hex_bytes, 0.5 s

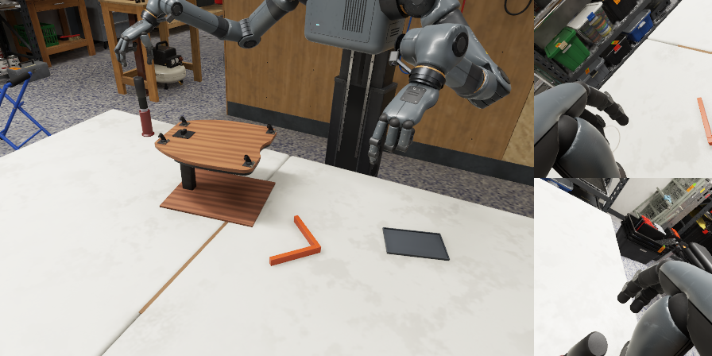R -443 367 1311, -7 100 -4, -85 -8 -52, 70, tips 16 3 123, 28 90 124, 6 90 125, -13 40 67. L 254 353 663, 0 100 0, 66 0 75, 46, tips 16 -4 122, 27 -89 124, 6 -44 75, -13 -41 66. Base. Camera 1406, 1 54 84, 100 -2 0

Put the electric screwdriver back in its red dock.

done
